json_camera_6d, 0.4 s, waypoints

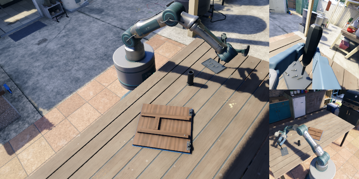R 594 -303 1312, 31 -43 85, 95 10 -29, 29. Base. Camera 1770, -15 -68 -72
{"arm": {"position": [0.594, -0.303, 1.312], "rotation": [-0.039, -0.899, -0.436, 0.951, 0.100, -0.292], "gripper": 0.029}, "base": [0.000, 0.000, 0.000]}

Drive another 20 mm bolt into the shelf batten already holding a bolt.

{"arm": {"position": [0.598, -0.299, 1.322], "rotation": [-0.039, -0.900, -0.435, 0.950, 0.101, -0.294], "gripper": 0.000}, "base": [0.000, 0.000, 0.000]}
